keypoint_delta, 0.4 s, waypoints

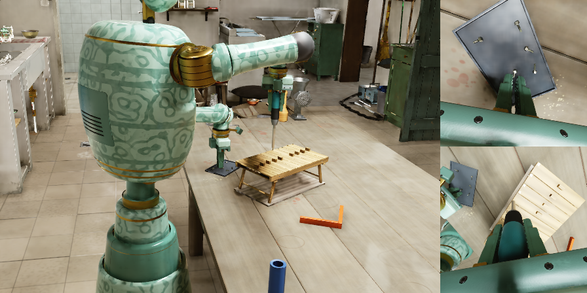R 218 463 1731, 0 100 1, 100 0 -5, 31. L 17 723 1801, 0 100 0, 29 0 -96, 7. Base. Camera 1507, 1 34 94, 100 -2 0

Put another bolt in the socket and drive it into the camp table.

R502501501531499497469499500 L500500499501501497498501505 B500500500
